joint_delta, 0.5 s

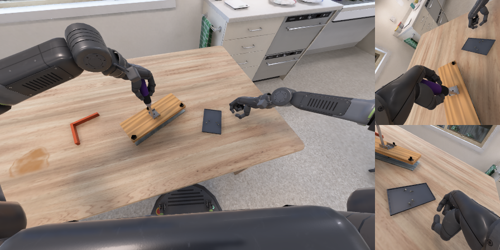R joints 97 66 -119 98 115 -25 -12, 482 -270 35, -13 28 -95, 87 49 2, 2, tips 17 35 106, 18 59 107, 6 43 74, -10 40 66, -22 39 60. L joints 94 49 -80 115 75 -72 30, 474 134 206, -3 9 -100, -80 59 8, 23, tips 16 -28 124, 24 -65 125, 5 -66 125, -10 -43 56, -22 -42 51. Torso joints 242. Base. Head -3 53. Camera 108 -5 556, 53 -3 -85, -6 -100 0

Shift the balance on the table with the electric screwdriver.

R500500500500500500501499t500500500i500500500m500500500r500500499l500500500 L499499498499499499500485t501478493i498511497m500512496r500500500l500500500
